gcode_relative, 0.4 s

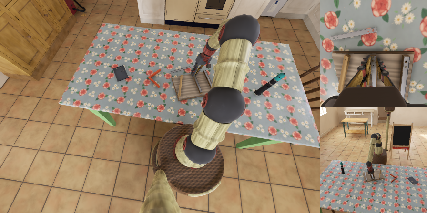R 569 -305 805, 2 18 -98, -9 -98 -18, 17. Base. Camera 34 168 1623, 38 -13 -92, -31 -95 0

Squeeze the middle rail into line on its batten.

G91 G1 X0.0 Y0.0 Z0.0 A0.0 B0.0 C0.0 S8.0
